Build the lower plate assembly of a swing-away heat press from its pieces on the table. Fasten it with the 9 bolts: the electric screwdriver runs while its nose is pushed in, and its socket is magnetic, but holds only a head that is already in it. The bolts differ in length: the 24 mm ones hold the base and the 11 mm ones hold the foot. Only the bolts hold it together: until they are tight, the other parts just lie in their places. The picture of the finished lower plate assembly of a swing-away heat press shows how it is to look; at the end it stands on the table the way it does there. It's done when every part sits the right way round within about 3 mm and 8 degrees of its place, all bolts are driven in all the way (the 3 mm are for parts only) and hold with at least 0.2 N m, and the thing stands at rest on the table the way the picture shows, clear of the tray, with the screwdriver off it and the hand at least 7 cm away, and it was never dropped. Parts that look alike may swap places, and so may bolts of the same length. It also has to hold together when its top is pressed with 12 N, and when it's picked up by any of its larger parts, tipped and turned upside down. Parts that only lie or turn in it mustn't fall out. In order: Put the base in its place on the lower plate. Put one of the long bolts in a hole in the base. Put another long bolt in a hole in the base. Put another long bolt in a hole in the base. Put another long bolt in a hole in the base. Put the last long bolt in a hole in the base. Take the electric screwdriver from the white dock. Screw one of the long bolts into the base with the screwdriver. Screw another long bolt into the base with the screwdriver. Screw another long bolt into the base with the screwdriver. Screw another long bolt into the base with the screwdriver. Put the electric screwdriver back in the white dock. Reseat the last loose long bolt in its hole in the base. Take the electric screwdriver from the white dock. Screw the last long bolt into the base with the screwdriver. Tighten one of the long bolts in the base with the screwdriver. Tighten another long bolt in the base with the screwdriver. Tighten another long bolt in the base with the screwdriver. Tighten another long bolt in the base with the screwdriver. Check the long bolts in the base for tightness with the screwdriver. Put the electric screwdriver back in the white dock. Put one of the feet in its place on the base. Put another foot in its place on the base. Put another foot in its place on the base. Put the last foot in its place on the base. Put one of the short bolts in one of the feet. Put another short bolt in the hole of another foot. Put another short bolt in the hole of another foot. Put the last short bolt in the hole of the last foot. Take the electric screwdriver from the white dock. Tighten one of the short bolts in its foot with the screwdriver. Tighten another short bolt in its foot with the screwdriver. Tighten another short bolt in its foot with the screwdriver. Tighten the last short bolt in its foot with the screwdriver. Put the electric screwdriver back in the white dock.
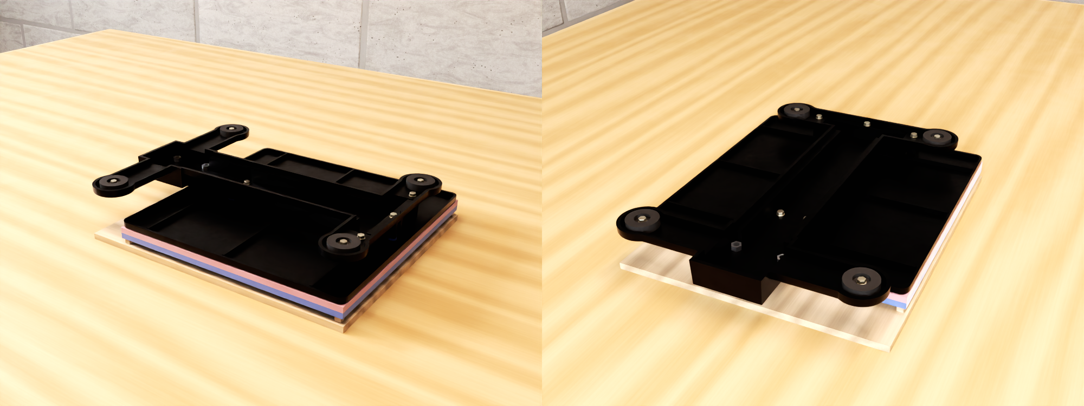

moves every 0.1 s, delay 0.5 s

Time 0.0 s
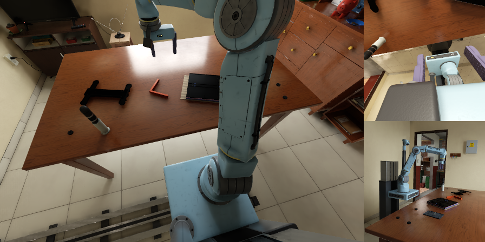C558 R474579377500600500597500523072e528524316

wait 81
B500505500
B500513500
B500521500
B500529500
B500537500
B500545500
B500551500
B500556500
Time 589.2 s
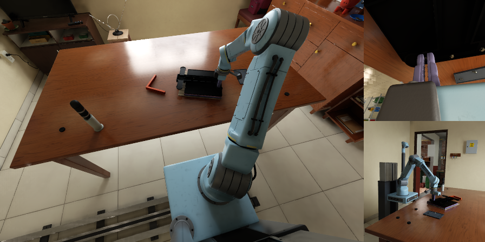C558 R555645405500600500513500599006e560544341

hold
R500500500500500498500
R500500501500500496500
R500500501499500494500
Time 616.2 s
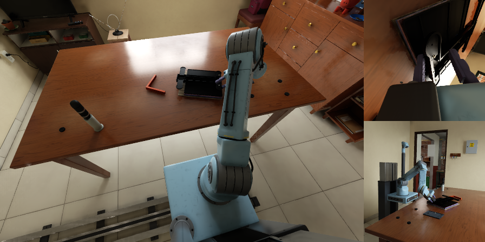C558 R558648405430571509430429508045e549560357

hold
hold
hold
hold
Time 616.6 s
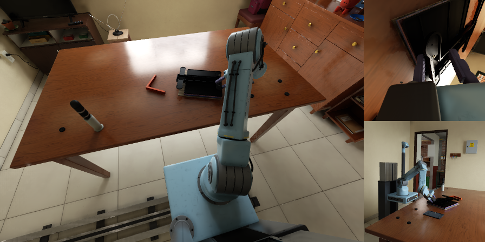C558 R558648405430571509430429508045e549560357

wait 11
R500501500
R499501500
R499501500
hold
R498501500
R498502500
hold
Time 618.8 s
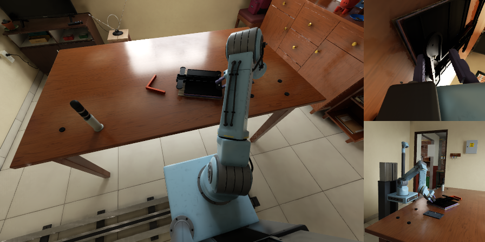C558 R558648405430571510430429508045e549560357

hold
R498501500500500500500
hold
hold
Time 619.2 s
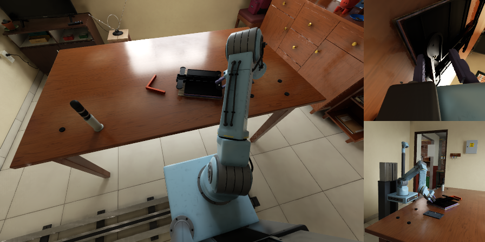C558 R558648405430571510430429509045e549560357

hold
hold
hold
hold
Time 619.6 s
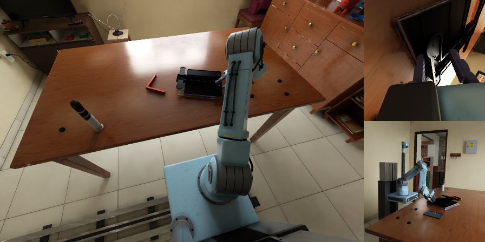C558 R558648405430571510430429509045e549560357

hold
hold
hold
hold
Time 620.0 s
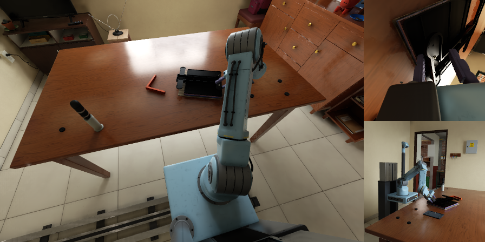C558 R558648405430571510430429509045e549560357

hold
hold
hold
hold
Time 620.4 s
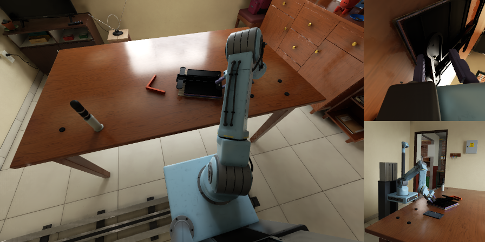C558 R558648405430571510430429509045e549560357

hold
hold
hold
hold
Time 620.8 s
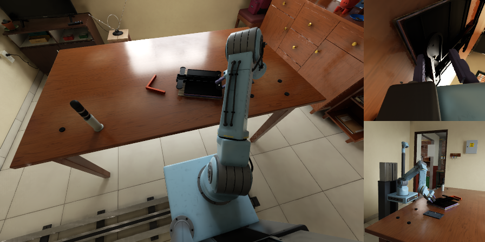C558 R558648405430571510430429509045e549560357

hold
R497501500
hold
hold
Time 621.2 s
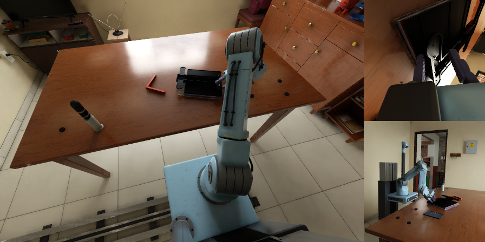C558 R558648405430571510430429509045e549560357

hold
R497502501
hold
hold
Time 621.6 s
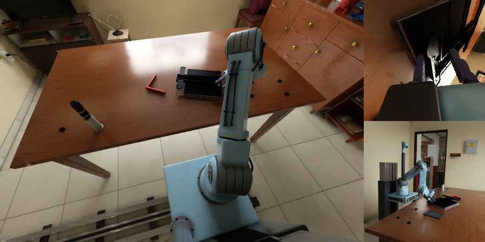C558 R558648405430571510430429509045e549560357

hold
hold
hold
hold
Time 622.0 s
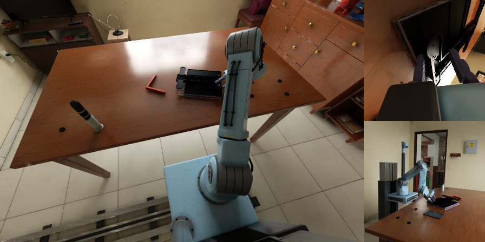C557 R558648405430571510430429509045e549560357

hold
hold
hold
hold
hold
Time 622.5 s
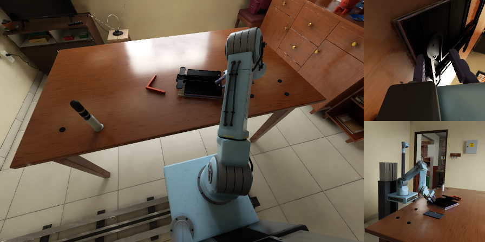C557 R558648405430571510430429509045e549560357

hold
hold
hold
hold
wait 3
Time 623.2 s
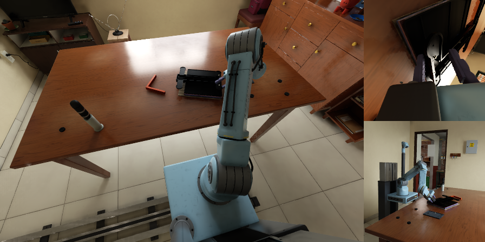C557 R558648405430571510430429509045e549560357

hold
R496502500
hold
hold
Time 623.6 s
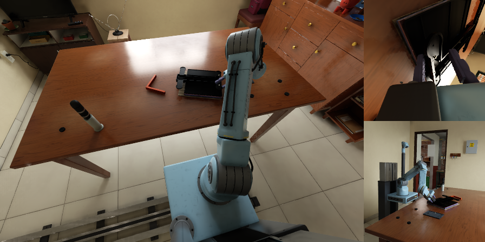C557 R558648405430571510430429509045e549560357

hold
R496502501
hold
hold
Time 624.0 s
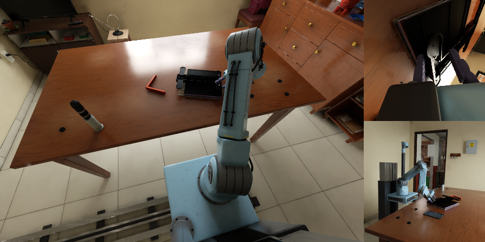C558 R558648405430571510430429509045e549560357

hold
hold
hold
hold
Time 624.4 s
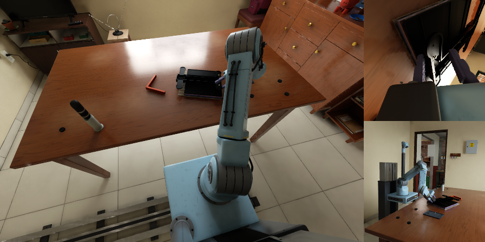C557 R558648405430571510430429509045e549560357

hold
hold
hold
hold
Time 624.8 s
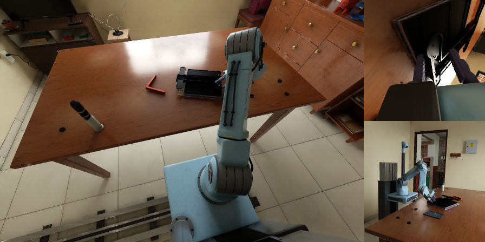C557 R558648405430571510430429509045e549560357

hold
hold
hold
hold
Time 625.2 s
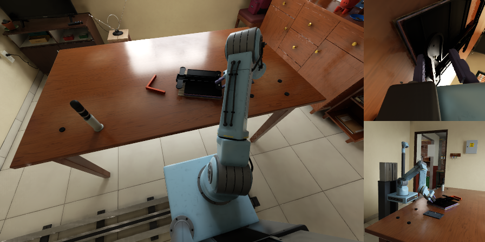C558 R558649405430571510430430509045e548560357

hold
hold
hold
hold
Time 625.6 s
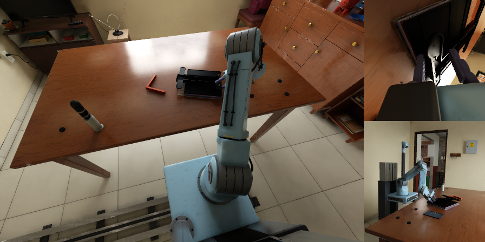C558 R558649405430571510430430509045e548560357

hold
hold
R496501500
hold
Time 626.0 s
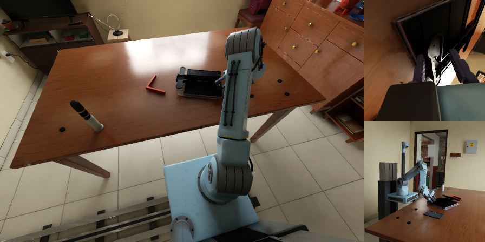C558 R558649405430571510430430509045e548560357

hold
hold
hold
hold
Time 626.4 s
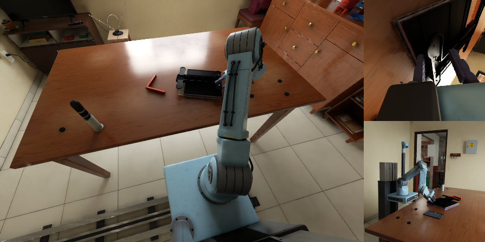C558 R558649405430571510430430509045e548560357

hold
hold
hold
hold
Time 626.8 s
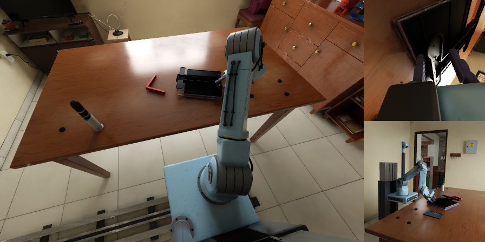C558 R558649405430571510430429509045e548560357

hold
hold
hold
hold
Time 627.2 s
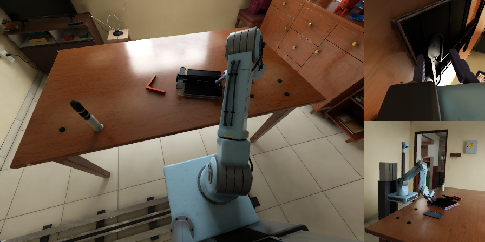C558 R558649405430571510430429509045e548560357

hold
hold
hold
hold
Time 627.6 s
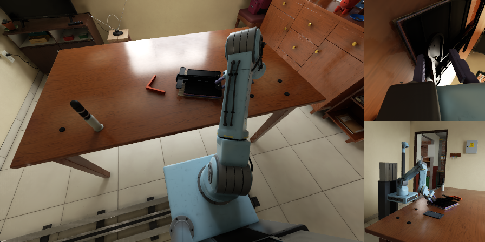C558 R558649405430571510430429509045e548560357

hold
hold
hold
hold
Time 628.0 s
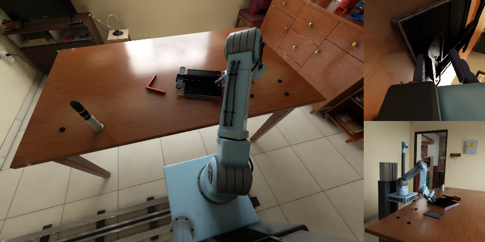C558 R558649405430571510430429509045e548560357

hold
hold
hold
hold
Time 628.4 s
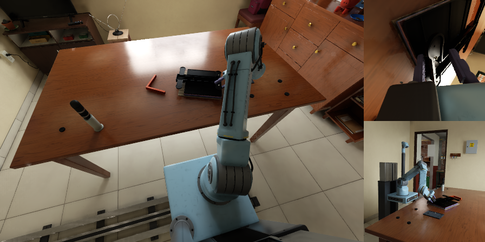C558 R557649405430571510430429509045e548560357

hold
hold
hold
hold
